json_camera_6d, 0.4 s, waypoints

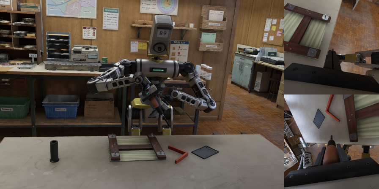R 88 70 1617, 52 80 30, -84 53 3, 34. L 62 140 1762, -69 72 6, -22 -29 93, 2. Base. Camera 1515, 6 -96 -28
{"right": {"position": [0.088, 0.070, 1.617], "rotation": [0.132, 0.269, -0.954, -0.844, 0.535, 0.034], "gripper": 0.034}, "left": {"position": [0.062, 0.140, 1.762], "rotation": [-0.689, -0.629, -0.360, -0.224, -0.288, 0.931], "gripper": 0.002}, "base": [0.000, 0.000, 0.000]}

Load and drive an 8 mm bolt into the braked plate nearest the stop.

{"right": {"position": [0.088, 0.069, 1.617], "rotation": [0.132, 0.268, -0.954, -0.843, 0.536, 0.034], "gripper": 0.025}, "left": {"position": [0.151, 0.184, 1.710], "rotation": [-0.691, -0.665, -0.283, -0.113, -0.288, 0.951], "gripper": 0.000}, "base": [0.000, 0.000, 0.000]}
